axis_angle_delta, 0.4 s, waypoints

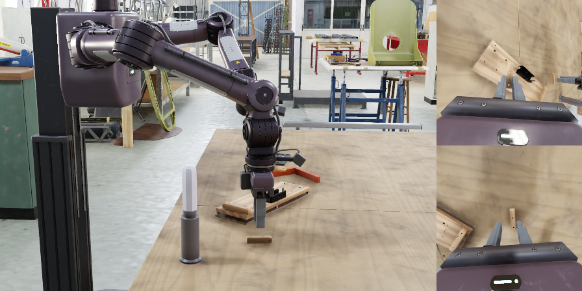R 530 -437 813, -1 2 -100, 16 -99 -2, 32. L 553 -87 855, 37 -51 -77, -11 -85 52, 12. Base. Camera 561 -1653 1265, -10 97 -22, 99 10 0

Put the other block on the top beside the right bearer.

right position: 0.2 -0.8 -1.9; rotation: -0.53 -0.16 0.84 1.4
left position: 2.7 -0.4 -2.0; rotation: 0.72 -0.33 -0.61 33.1; gripper: 0.0
base: 0.0 0.0 0.0
